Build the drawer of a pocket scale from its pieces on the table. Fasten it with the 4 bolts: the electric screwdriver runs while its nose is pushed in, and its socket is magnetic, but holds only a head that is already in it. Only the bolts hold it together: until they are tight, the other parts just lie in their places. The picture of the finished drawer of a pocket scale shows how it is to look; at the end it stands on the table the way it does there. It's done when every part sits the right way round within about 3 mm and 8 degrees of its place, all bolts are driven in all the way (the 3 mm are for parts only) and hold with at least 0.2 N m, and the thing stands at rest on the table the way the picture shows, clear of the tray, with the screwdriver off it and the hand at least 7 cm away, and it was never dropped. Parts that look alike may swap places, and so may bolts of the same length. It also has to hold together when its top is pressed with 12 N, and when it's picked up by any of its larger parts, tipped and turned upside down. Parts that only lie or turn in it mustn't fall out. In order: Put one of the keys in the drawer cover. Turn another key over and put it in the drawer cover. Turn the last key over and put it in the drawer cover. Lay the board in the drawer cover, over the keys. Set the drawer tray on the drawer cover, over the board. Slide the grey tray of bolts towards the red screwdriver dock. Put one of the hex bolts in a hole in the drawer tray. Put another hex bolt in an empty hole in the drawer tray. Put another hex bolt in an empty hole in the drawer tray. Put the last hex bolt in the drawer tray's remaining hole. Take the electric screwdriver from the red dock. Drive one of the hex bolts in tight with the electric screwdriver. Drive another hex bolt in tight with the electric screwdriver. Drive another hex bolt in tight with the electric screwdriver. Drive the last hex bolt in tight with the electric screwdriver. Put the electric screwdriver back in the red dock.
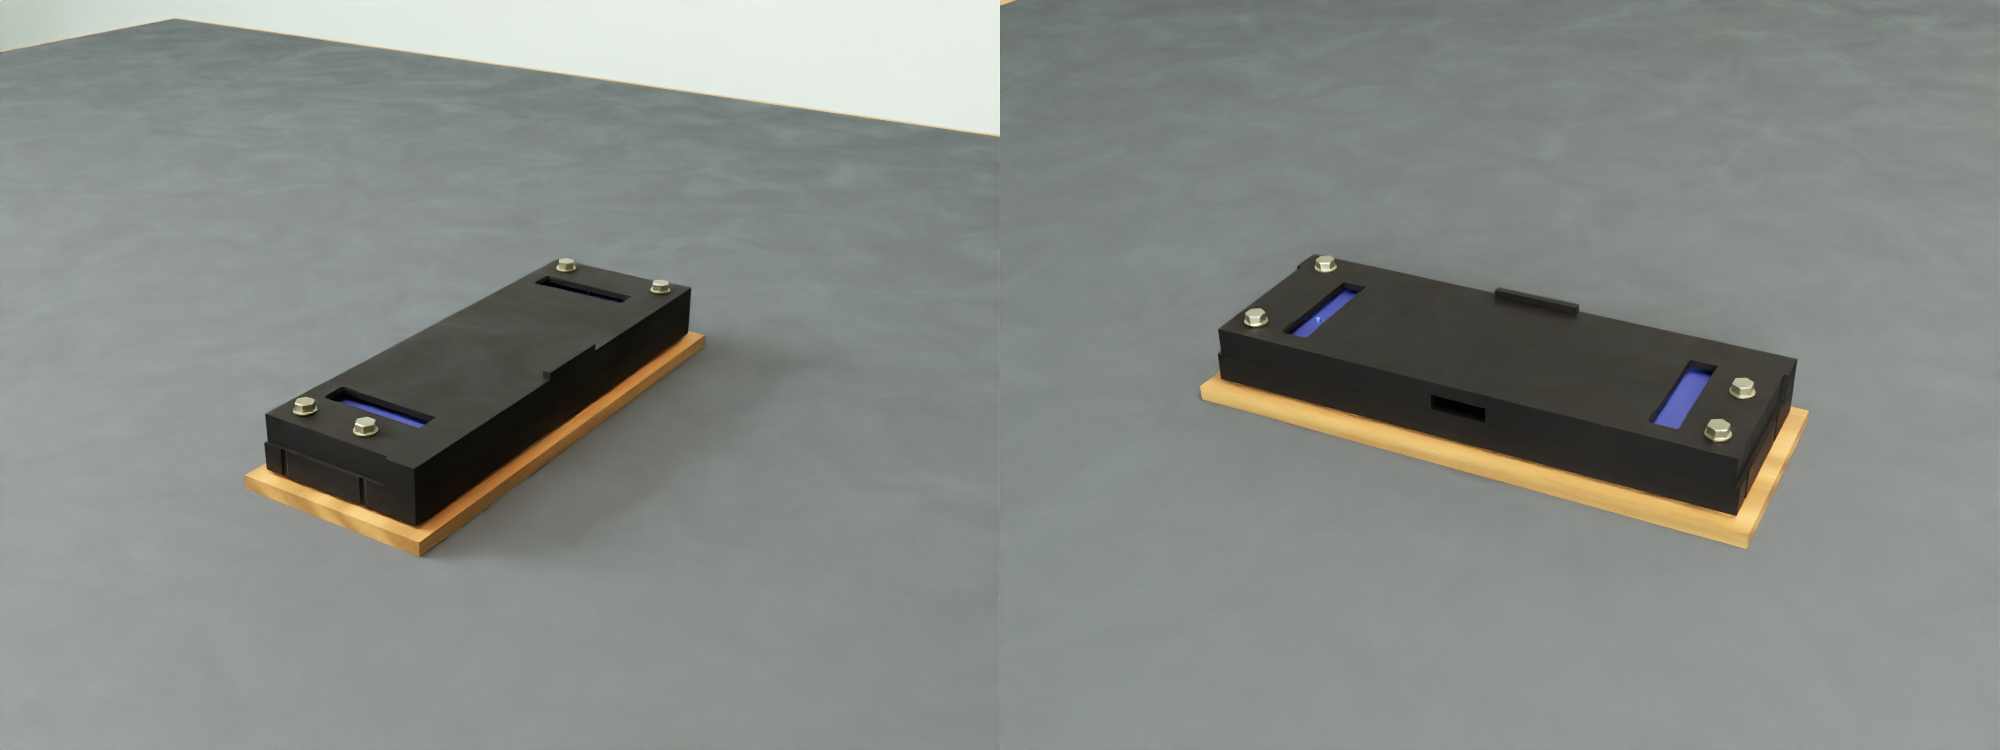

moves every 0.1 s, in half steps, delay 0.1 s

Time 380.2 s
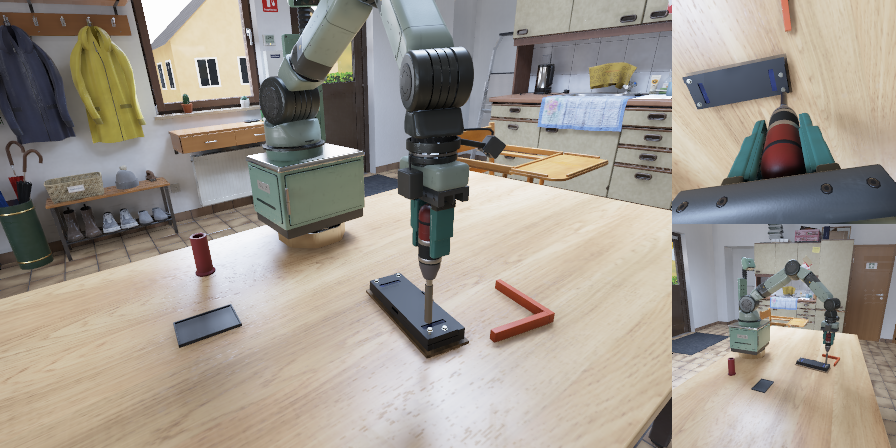C522 R529562373501600500538500407034e514458440

R500504500
hold
hold
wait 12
R502502501
R505506503
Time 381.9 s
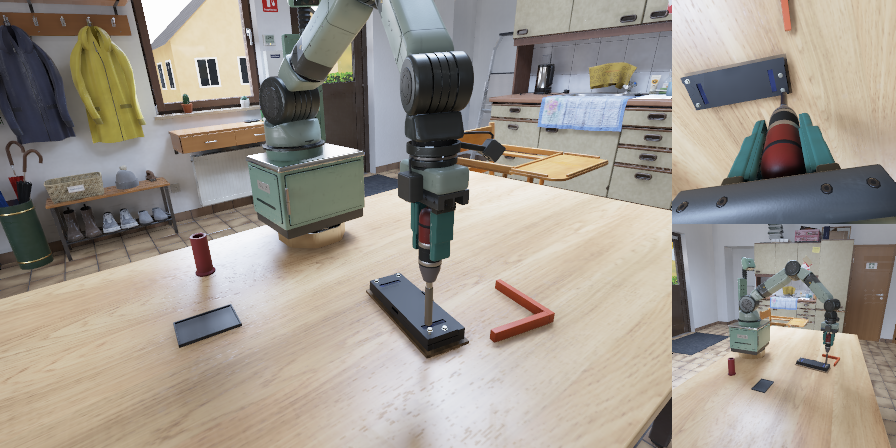C522 R529563373501600500538500407034e515459440

R505508505
R505506503
hold
R502502500
hold
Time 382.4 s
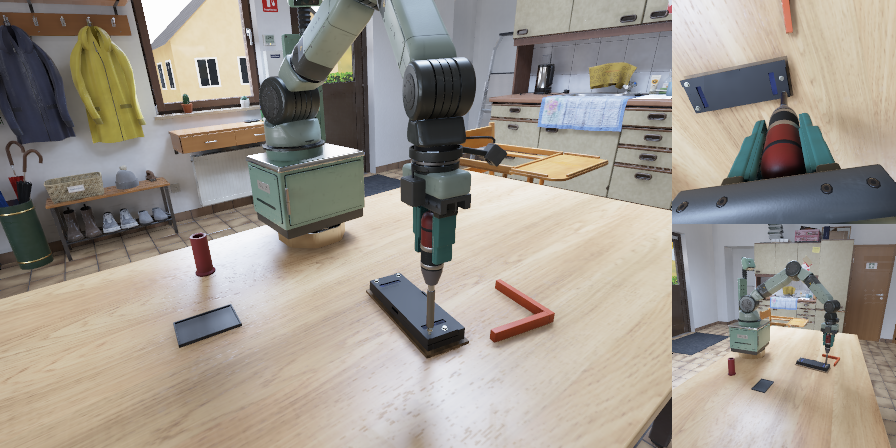C522 R530565374501600500538500407034e515460440

hold
R500498500
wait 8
R500500500
R500504500
R500506500
R500506500
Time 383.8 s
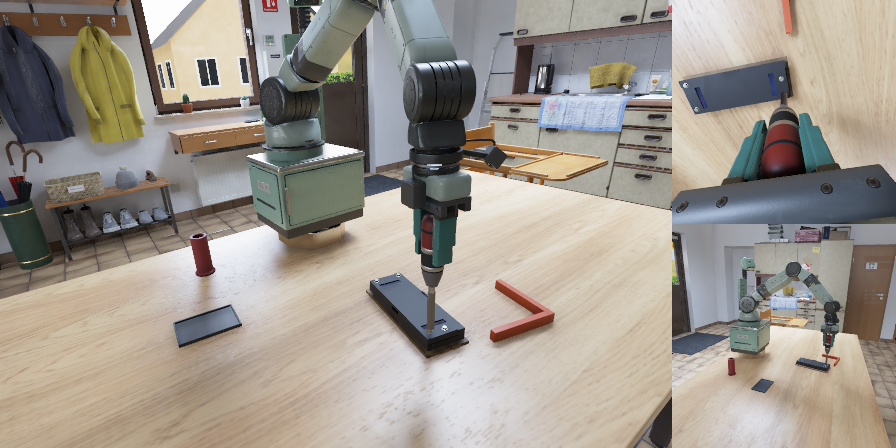C522 R530566374501600500538500407034e516460439

R500506500
R502504501
R500498500
hold
R500498500
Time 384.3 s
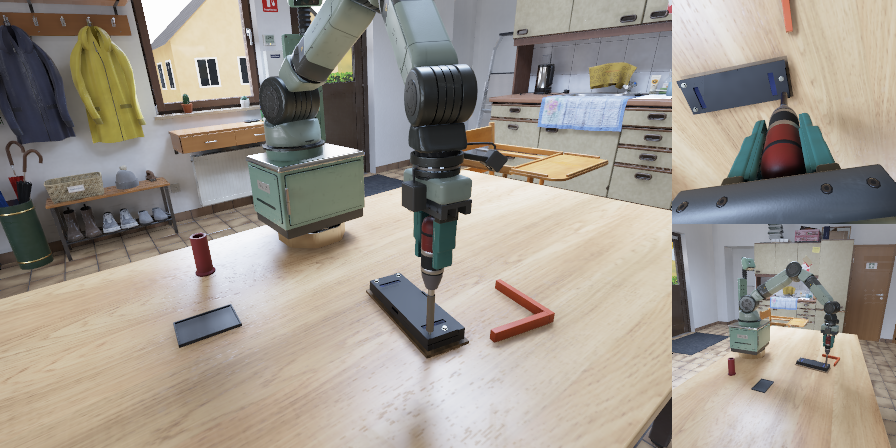C522 R530567374501600500538500407034e516461439

hold
hold
hold
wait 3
R500502500
R500508500
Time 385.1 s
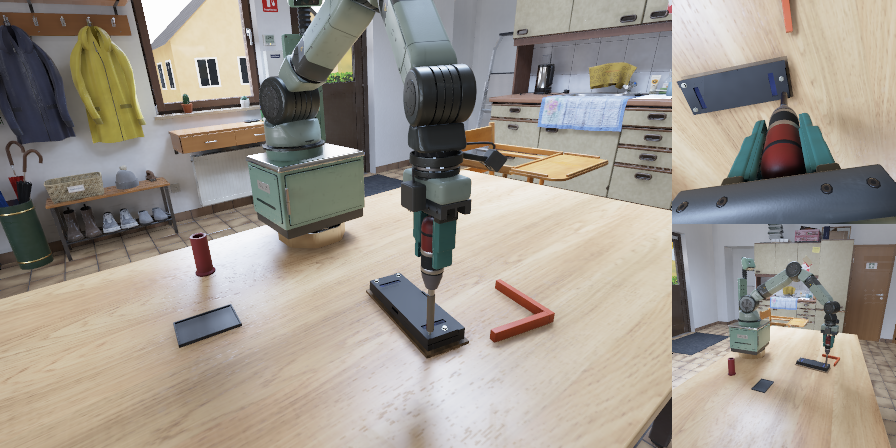C522 R530567374501600500538500407034e516461439

R500512502
R500512502
hold
R500508502
R500510502
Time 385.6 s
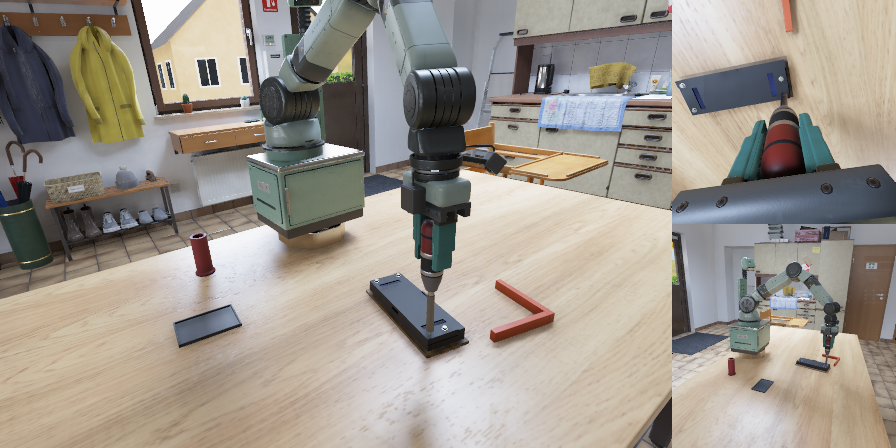C522 R530568374501600500538500407034e516461439

hold
R502510501
hold
R500510502
R500510502
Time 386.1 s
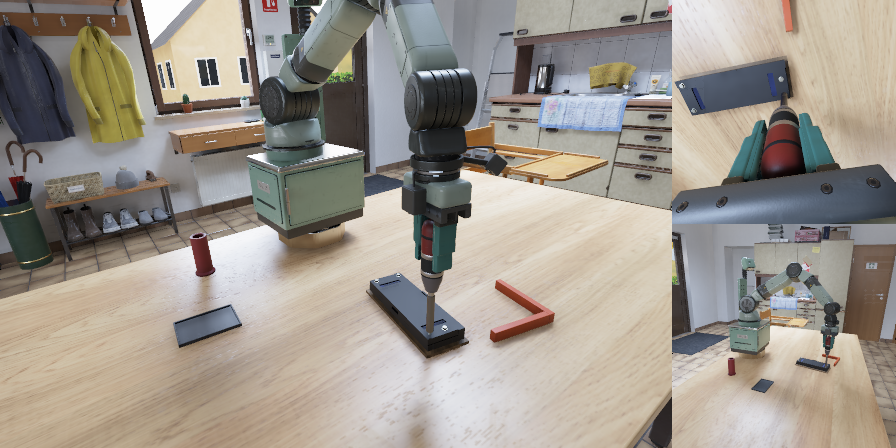C522 R530568374500600500538500407034e516461439

hold
hold
hold
hold
hold
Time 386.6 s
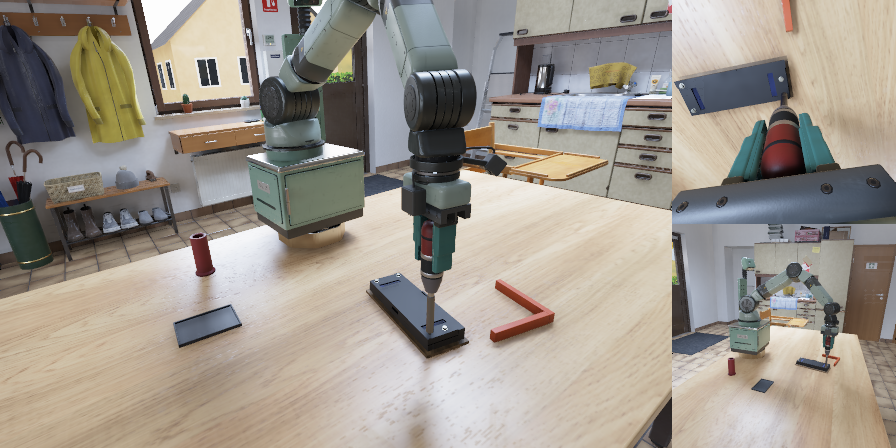C522 R530568374501600500538500407034e516461439

hold
R500510502
hold
R500510502
R500510502
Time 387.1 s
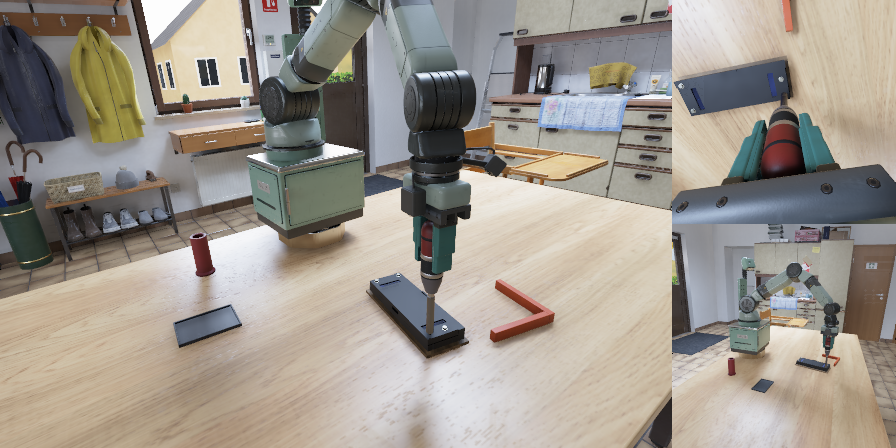C522 R530568374501600500538500407034e516462439

hold
R500510502
hold
hold
R500510502
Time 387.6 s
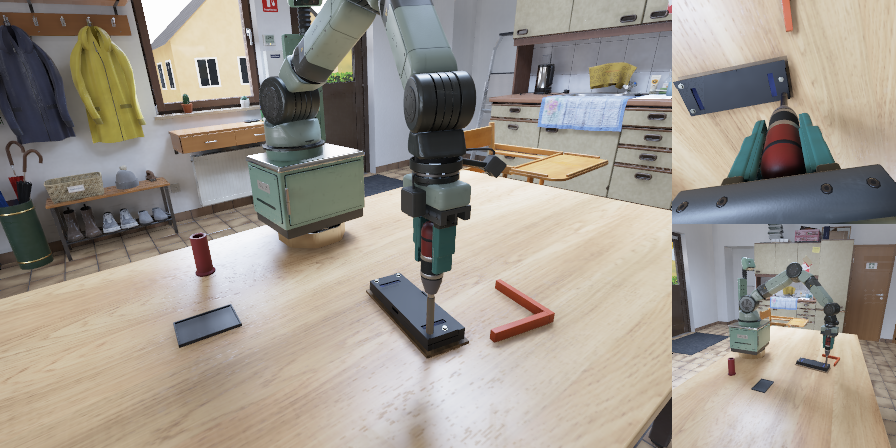C522 R530569374501600500538500407034e516462438

hold
hold
R500510502
R501514504
R501516504
